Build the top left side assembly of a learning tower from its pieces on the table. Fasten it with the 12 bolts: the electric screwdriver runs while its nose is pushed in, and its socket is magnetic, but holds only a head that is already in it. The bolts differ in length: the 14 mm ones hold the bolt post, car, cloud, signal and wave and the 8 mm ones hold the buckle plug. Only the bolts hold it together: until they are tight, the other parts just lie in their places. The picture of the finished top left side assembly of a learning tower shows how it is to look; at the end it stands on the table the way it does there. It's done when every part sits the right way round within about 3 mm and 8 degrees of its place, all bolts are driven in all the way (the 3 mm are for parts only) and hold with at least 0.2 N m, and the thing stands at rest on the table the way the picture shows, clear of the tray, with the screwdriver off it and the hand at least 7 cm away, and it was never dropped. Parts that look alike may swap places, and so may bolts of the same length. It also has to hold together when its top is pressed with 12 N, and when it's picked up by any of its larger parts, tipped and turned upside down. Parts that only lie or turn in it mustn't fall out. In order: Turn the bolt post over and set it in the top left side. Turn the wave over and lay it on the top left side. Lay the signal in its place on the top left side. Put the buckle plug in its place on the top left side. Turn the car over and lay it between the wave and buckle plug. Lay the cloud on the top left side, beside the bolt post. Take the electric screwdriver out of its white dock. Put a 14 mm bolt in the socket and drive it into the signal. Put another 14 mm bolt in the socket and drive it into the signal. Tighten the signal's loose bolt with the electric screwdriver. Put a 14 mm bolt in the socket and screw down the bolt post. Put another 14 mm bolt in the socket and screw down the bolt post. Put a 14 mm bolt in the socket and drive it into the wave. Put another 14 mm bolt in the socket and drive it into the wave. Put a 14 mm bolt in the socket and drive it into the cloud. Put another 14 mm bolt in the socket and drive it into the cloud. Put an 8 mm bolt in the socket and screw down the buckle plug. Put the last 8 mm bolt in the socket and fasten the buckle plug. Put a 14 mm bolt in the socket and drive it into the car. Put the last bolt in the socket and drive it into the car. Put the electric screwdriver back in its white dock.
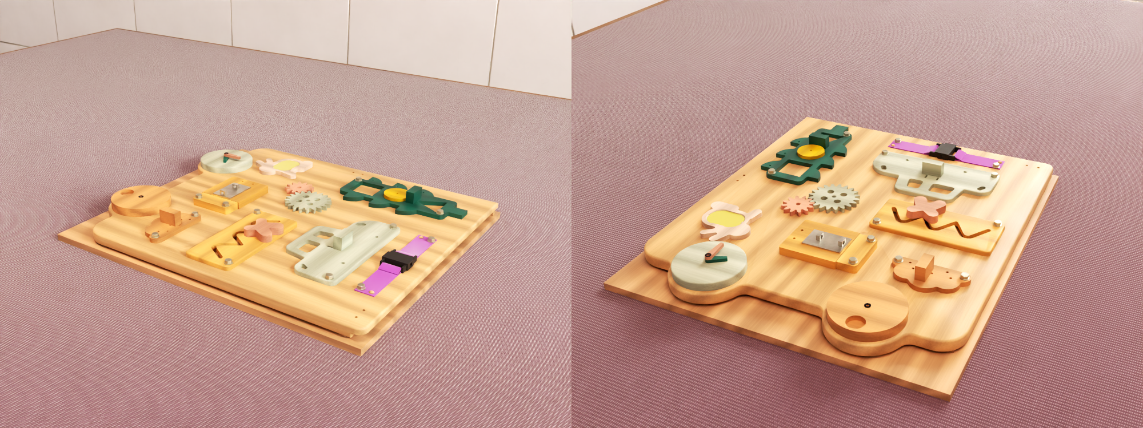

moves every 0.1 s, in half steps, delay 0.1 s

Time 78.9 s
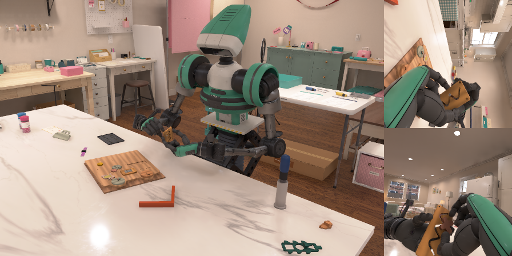C520 R473631586569544442494424435020t517523606i517571608m506543574r490540565l478539560e471651702 L477631586432458560573455551027t515482625i515425626m506455565r490457557l478459552e596655619

R504502498
hold
Rt501503500i500497500
Rt501505500i500495500
Ri500495500
Ri500495500
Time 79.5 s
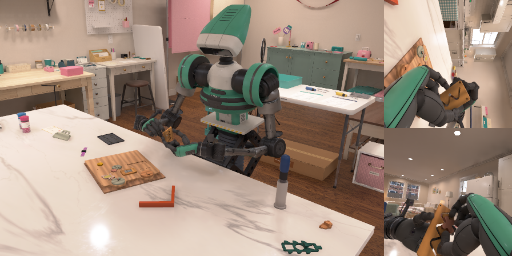C520 R474631585569544442494424435016t517525606i517569608m506543574r490540565l478539560e471651702 L477631586432458560573455551027t515482625i515425626m506455565r490457557l478459552e596655619

Ri501495500
Rt500502500i501495500 Lt502492499
Rt500503500i501495500
Rt500501500i500499500 Lt502493499
Rt500501499i500497498m500500499l500500499 Li500507499
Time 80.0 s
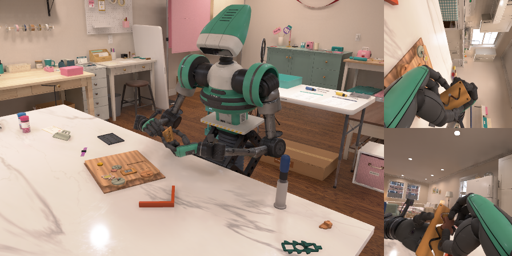C520 R474631585569544442494424435010t517528607i518563608m506543574r490540565l478539560e471651702 L477631586432458560573455551027t516482625i515426626m506455565r490457557l478459552e596655619

Rt500503498i500495497m500500497r500501498l501500497
Rt500504498i501495497r500500497 Lt500492499
Rt500505498i501493497m500500497r500500497l501501497
Rm500500497r500500497l501501497
Rm500500497r500500497
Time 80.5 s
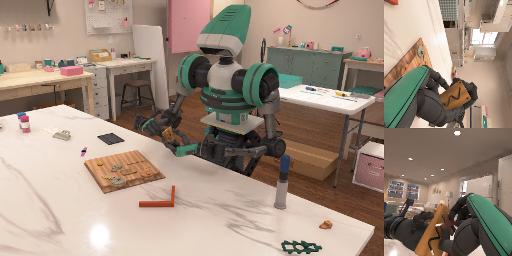C520 R474631585569544442494424435009t518529607i518563608m506543571r490540563l479539557e471651702 L477631586432458560573455551027t516483625i514426625m506455565r490457557l478459552e596655619

Rm500500497r500500497l500500498
Rm500500497r500500497l500500498
Rm500500497l500500498
Rm500500497r500501498l500501498
Lt499493499
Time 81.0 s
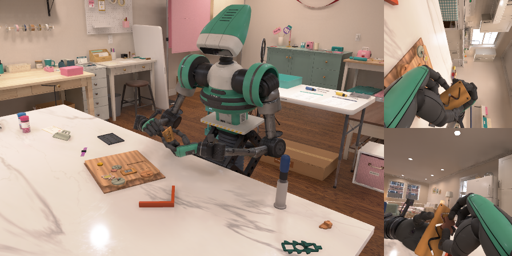C520 R474631585569544442494424435009t518529607i518563608m506543566r491540558l479540553e471651702 L477631586432458560573455551027t516483625i514426625m506455565r490457557l478459552e596655619

Rm500501498 Li501506499
Rr499501499l500501499 Lt500497500i501503500
Rm500501499 Lt501500500i500499500
Rm500501499r499501499 Lt501501500
Rr500502499 Lt500502500i500498500
Lt500502500i500498500
Lt500504500i500496500
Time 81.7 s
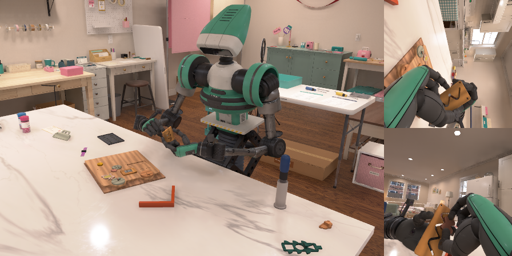C520 R474631585569544442494424435010t518529607i518563608m506545563r490543556l478542551e471651702 L477631586432458560573455551031t516485625i515423626m506455565r490457557l478459552e596655619

Lt499507500i500492500m500501504r500500502l500502502
Lt499505500m500501507r501503504l500501504
Lm500501507r500503504
Lm500500505r500500502l501500502
L511508490r500500502l500500502
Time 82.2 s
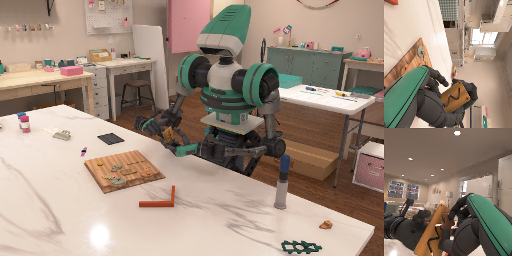C520 R474631585569544442494424435009t518529607i518562608m506545563r490543556l478542551e471651702 L477631586432458560573455551040t515491625i514416626m506457572r490460561l478460556e596655619

L529518477r500500502
L538522468r500500502l500500502
L539522465m500500501r500500502
L528516475r500500502
Lr500500502
